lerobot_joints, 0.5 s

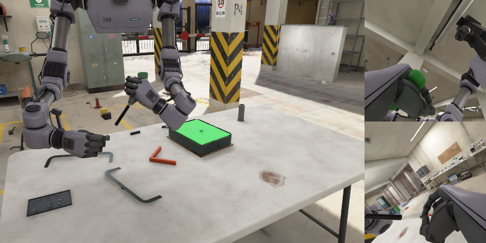R joints 24 11 58 94 -73 -20, 546 -116 277, -24 93 -26, 95 28 13, 0, tips 16 40 108, 21 50 109, 5 44 66, -12 42 58, -28 39 53. L joints 21 -7 62 122 -110 -42, 382 -29 422, -72 -68 15, -45 29 -84, 4, tips 14 -21 127, 19 -35 117, 5 -44 78, -11 -39 76, -27 -36 73. Torso joints 663. Base. Camera 1361 -121 641, -89 28 -37, 30 95 -1
{"right_j1.pos": 24.0, "right_j2.pos": 11.2, "right_j3.pos": 58.4, "right_j4.pos": 94.3, "right_j5.pos": -72.9, "right_j6.pos": -20.2, "right_grip.pos": 0, "right_thumb_x.pos": 15.8, "right_thumb_y.pos": 40.1, "right_thumb_z.pos": 107.7, "right_index_x.pos": 21.1, "right_index_y.pos": 50.2, "right_index_z.pos": 109.0, "right_middle_x.pos": 5.0, "right_middle_y.pos": 43.9, "right_middle_z.pos": 65.8, "right_ring_x.pos": -11.6, "right_ring_y.pos": 41.6, "right_ring_z.pos": 58.4, "right_little_x.pos": -27.5, "right_little_y.pos": 39.2, "right_little_z.pos": 53.0, "left_j1.pos": 20.7, "left_j2.pos": -6.7, "left_j3.pos": 61.6, "left_j4.pos": 122.3, "left_j5.pos": -109.8, "left_j6.pos": -41.8, "left_grip.pos": 4, "left_thumb_x.pos": 13.5, "left_thumb_y.pos": -20.8, "left_thumb_z.pos": 126.6, "left_index_x.pos": 19.5, "left_index_y.pos": -35.2, "left_index_z.pos": 116.7, "left_middle_x.pos": 5.0, "left_middle_y.pos": -44.4, "left_middle_z.pos": 77.8, "left_ring_x.pos": -11.0, "left_ring_y.pos": -39.2, "left_ring_z.pos": 75.5, "left_little_x.pos": -26.5, "left_little_y.pos": -36.4, "left_little_z.pos": 73.1, "t1.pos": 663.1, "forward.pos": 0.0, "left.pos": 0.0, "turn_left.pos": 0.0}

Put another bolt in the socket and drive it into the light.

{"right_j1.pos": 18.8, "right_j2.pos": 11.4, "right_j3.pos": 60.2, "right_j4.pos": 109.4, "right_j5.pos": -67.0, "right_j6.pos": -33.2, "right_grip.pos": 0, "right_thumb_x.pos": 17.4, "right_thumb_y.pos": 42.8, "right_thumb_z.pos": 106.5, "right_index_x.pos": 21.1, "right_index_y.pos": 46.1, "right_index_z.pos": 107.0, "right_middle_x.pos": 5.0, "right_middle_y.pos": 43.9, "right_middle_z.pos": 65.7, "right_ring_x.pos": -11.4, "right_ring_y.pos": 41.3, "right_ring_z.pos": 59.0, "right_little_x.pos": -27.1, "right_little_y.pos": 38.5, "right_little_z.pos": 53.7, "left_j1.pos": 20.8, "left_j2.pos": -6.7, "left_j3.pos": 61.8, "left_j4.pos": 122.1, "left_j5.pos": -109.9, "left_j6.pos": -41.9, "left_grip.pos": 0, "left_thumb_x.pos": 13.0, "left_thumb_y.pos": -26.0, "left_thumb_z.pos": 126.3, "left_index_x.pos": 19.5, "left_index_y.pos": -34.8, "left_index_z.pos": 116.5, "left_middle_x.pos": 5.0, "left_middle_y.pos": -43.9, "left_middle_z.pos": 74.5, "left_ring_x.pos": -11.0, "left_ring_y.pos": -40.2, "left_ring_z.pos": 66.4, "left_little_x.pos": -27.6, "left_little_y.pos": -37.6, "left_little_z.pos": 59.3, "t1.pos": 663.2, "forward.pos": -0.1, "left.pos": 0.1, "turn_left.pos": 0.0}
